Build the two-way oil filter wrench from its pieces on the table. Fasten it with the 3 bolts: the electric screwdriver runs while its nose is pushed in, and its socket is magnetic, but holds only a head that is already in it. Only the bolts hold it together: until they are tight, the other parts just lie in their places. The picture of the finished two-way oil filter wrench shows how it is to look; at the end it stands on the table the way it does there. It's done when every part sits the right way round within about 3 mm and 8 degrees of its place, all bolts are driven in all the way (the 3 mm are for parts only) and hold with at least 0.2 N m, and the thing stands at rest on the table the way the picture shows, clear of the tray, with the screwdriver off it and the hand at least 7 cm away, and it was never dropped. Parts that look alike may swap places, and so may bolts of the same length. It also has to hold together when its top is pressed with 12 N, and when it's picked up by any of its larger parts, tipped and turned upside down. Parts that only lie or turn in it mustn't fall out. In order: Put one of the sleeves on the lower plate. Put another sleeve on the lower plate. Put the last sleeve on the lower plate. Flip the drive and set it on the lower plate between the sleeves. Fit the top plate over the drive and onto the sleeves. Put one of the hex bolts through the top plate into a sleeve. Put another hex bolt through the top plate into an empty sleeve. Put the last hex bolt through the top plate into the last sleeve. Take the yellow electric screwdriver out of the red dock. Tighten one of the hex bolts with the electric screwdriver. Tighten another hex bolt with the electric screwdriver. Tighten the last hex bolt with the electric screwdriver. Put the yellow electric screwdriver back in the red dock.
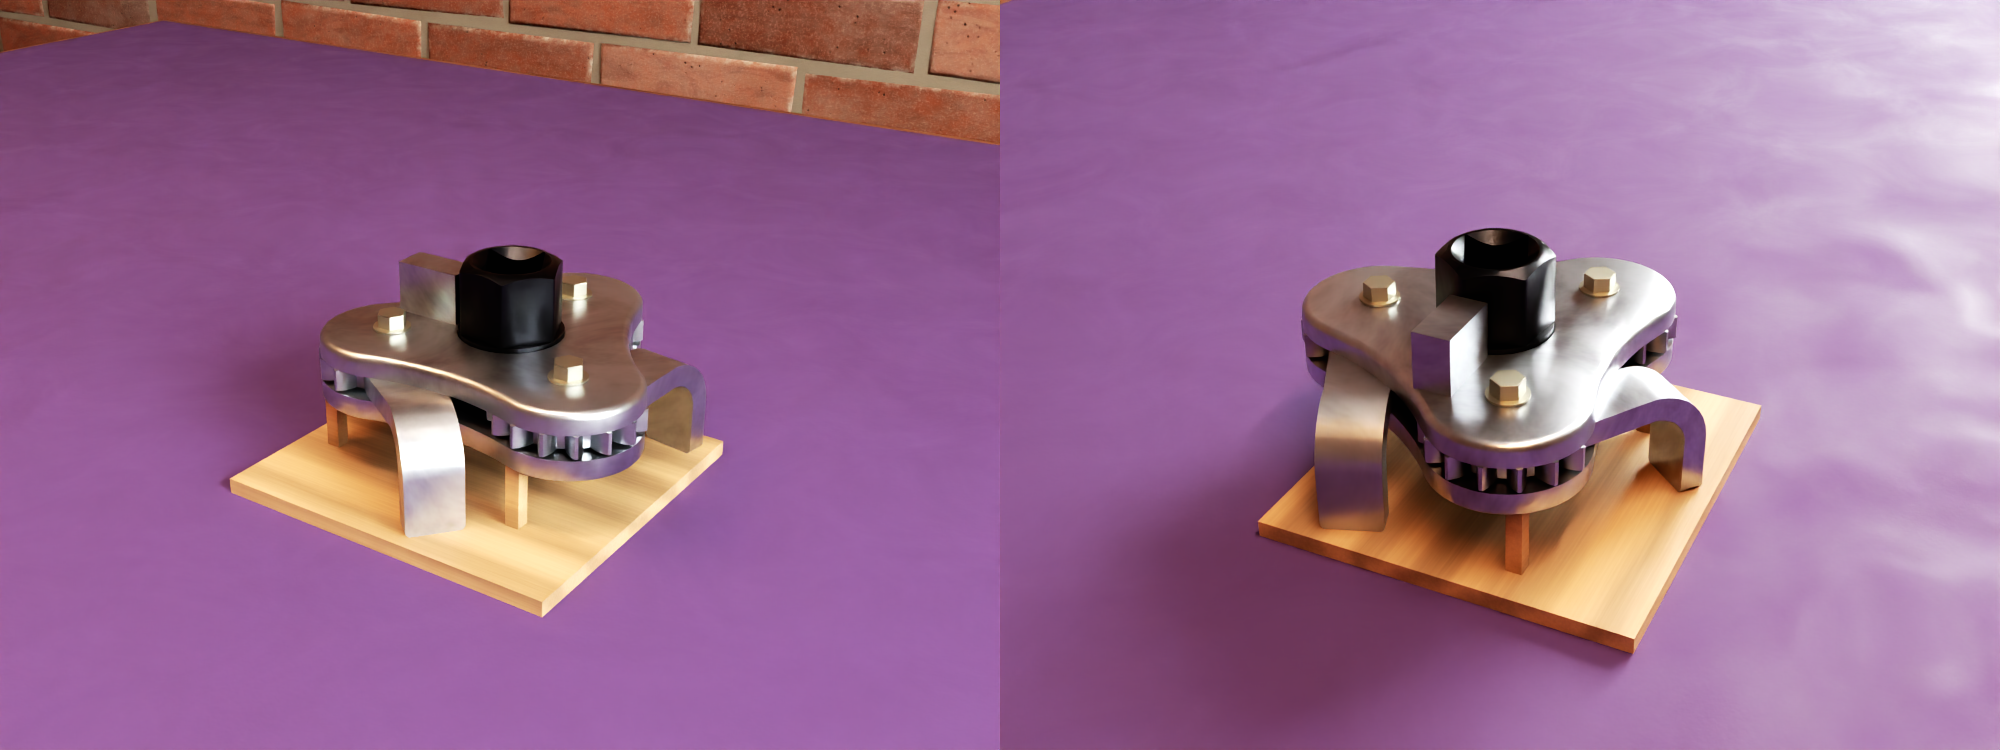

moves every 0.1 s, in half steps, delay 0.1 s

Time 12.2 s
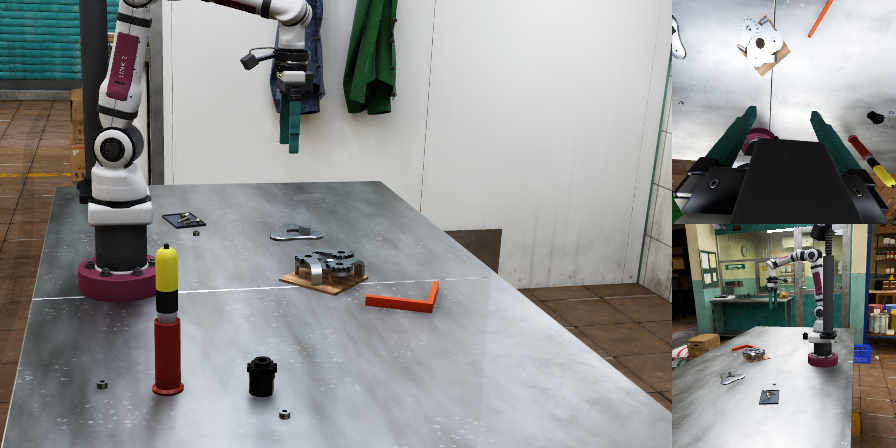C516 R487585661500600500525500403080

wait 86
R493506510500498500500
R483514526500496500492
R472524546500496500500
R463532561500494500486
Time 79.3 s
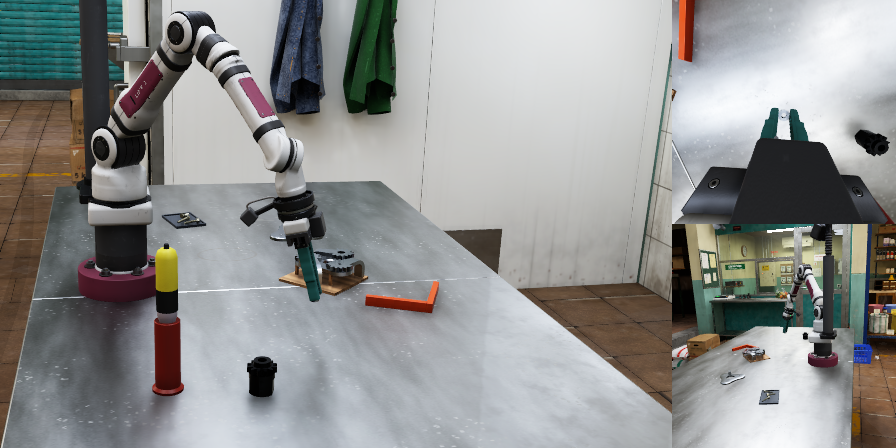C516 R504637605524597502492504400016

R518492611504474501500
R518492611504476501500
R515492610506476500500
R513492611506474500500
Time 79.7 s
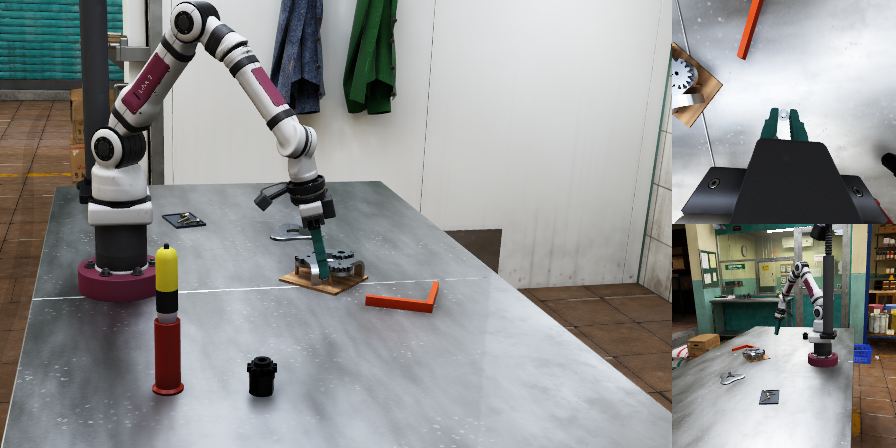C516 R508636629523597508510505401016

R514492613506474500500
R516494612504476501500
R514498613504476499500
R514504613506474498500
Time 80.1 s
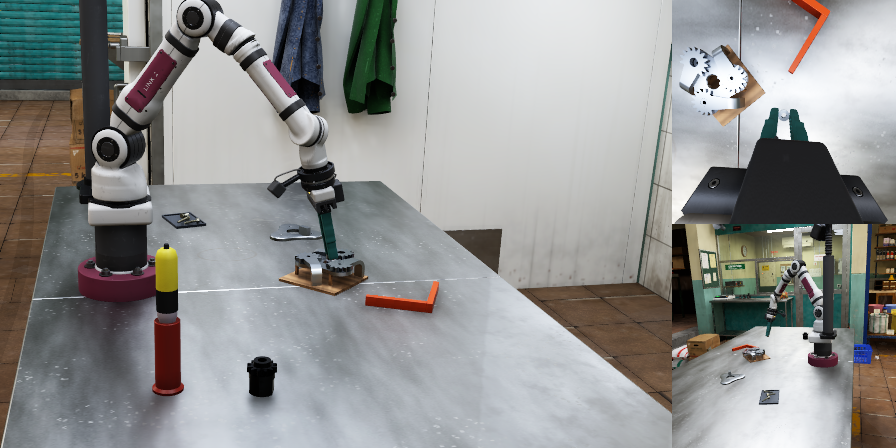C516 R511634652520597514527508404016

R514506613506474500500
R513508611506474500500
R513512609506474500500
R511516603504476499500
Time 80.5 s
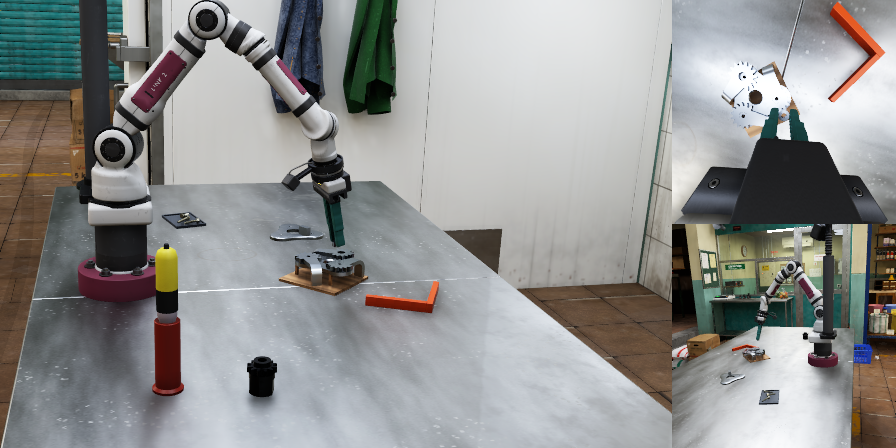C516 R513635675517597519544510411016

R511522597504480499500
R510528578504484499500
R508534558504486501500
R505532532504492499500
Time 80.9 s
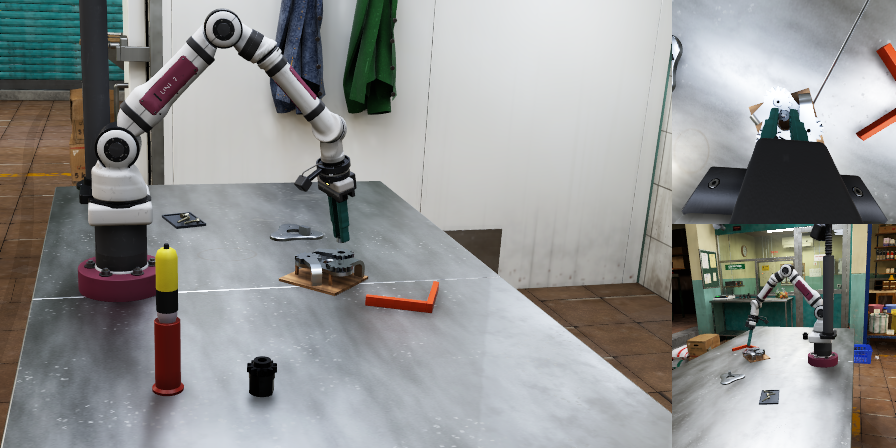C516 R515640695514596523557511419016

R501526512
R501514502
hold
hold
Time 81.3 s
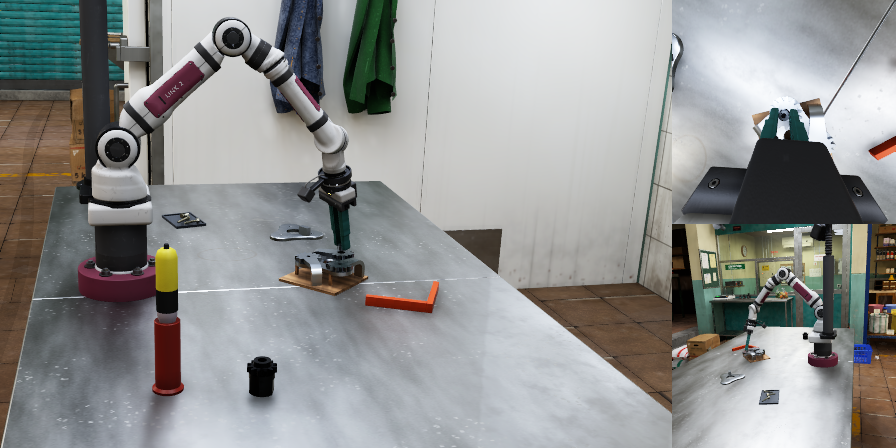C516 R516645699513596525560512421016

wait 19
R500502500
R500506500
R500508500
R498508501
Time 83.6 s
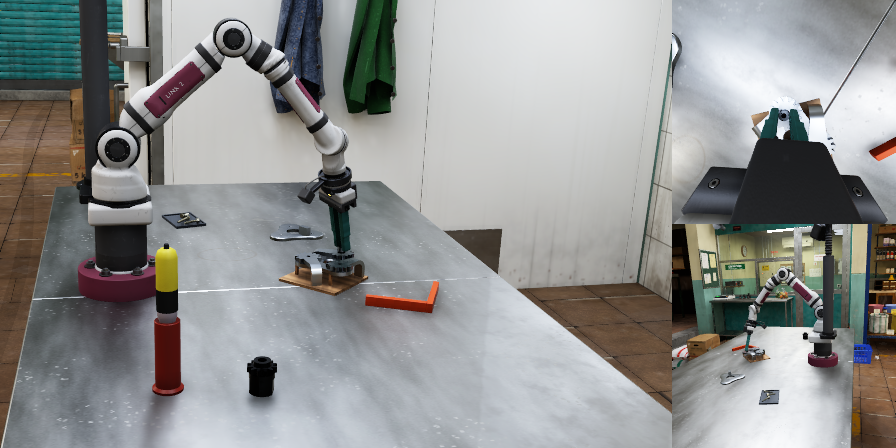C516 R516646699513596525560512421016

R498506501
R499504498
hold
R501502498498500499500
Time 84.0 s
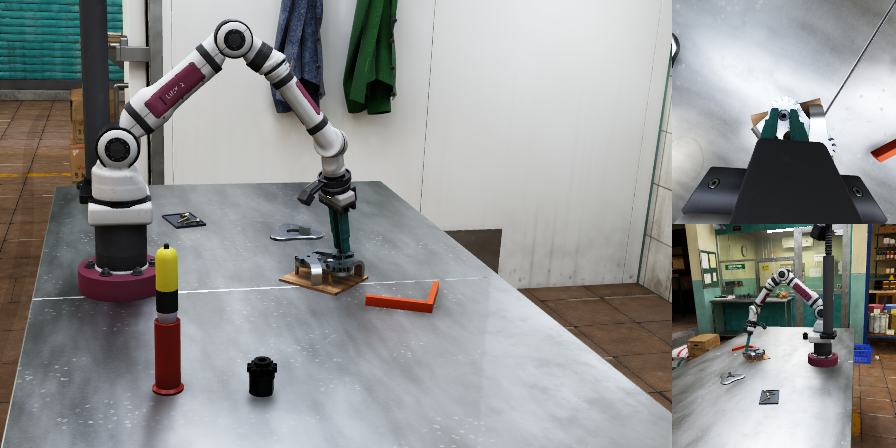C516 R516647699514596525560512421016

R501502498495500497500
R500500500494500495500
R500500500493500496500
R500502500492500494500
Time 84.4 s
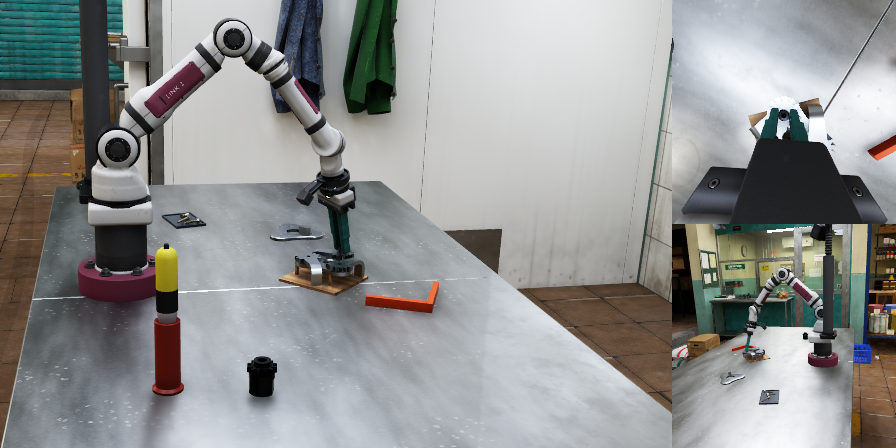C516 R516647699516596522560508421016

R500502500492500494500
R500502500492500494500
R498502501494500495500
hold
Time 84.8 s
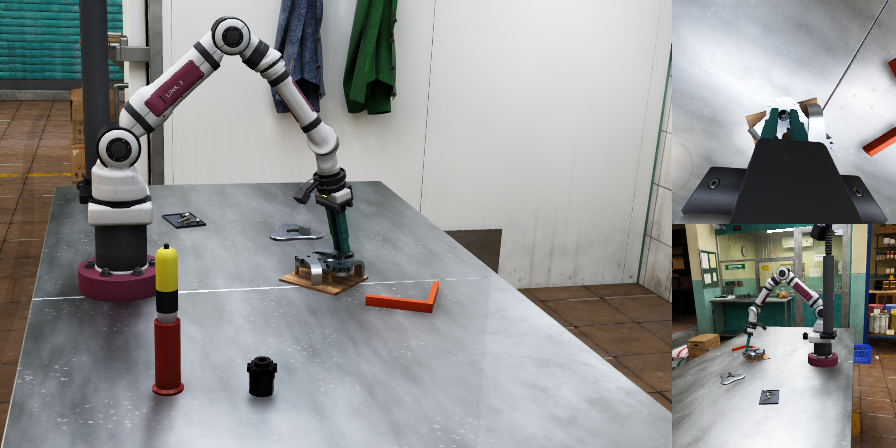C516 R516648699520597516560501420016

hold
R500500500
hold
hold
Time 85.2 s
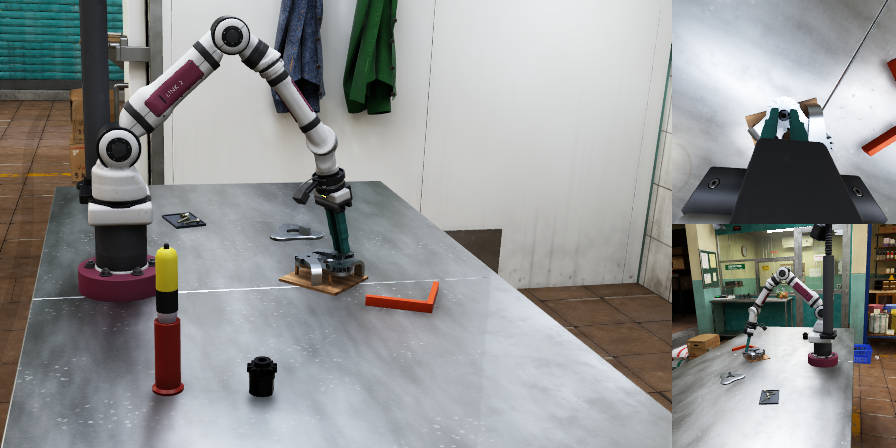C516 R516648699521597516560500420016

hold
R500500500500500500515
R500500500500500500508
hold
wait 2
